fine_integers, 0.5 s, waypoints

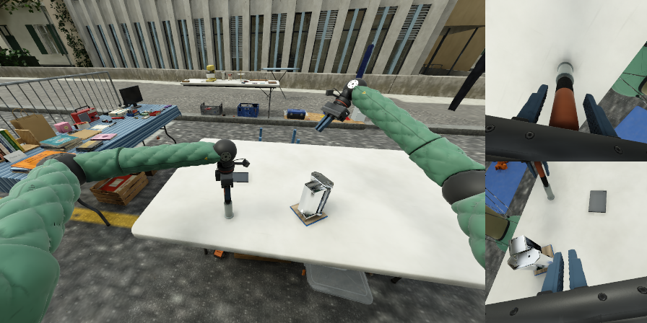R 913 -244 376, -26 56 -79, 91 42 0, 10. L 653 150 166, 0 1 -100, -97 -26 0, 56. Base. Camera 153 12 677, 82 12 -56, 14 -99 0
91336,-24355,37585,-13636,-21434,-4775,951,65312,15029,16573,-24852,19113,31,5640,0,0,0

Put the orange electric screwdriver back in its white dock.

91388,-24348,37549,-13604,-21517,-4706,975,65382,14905,21257,-24879,18978,-86,5640,4,0,7
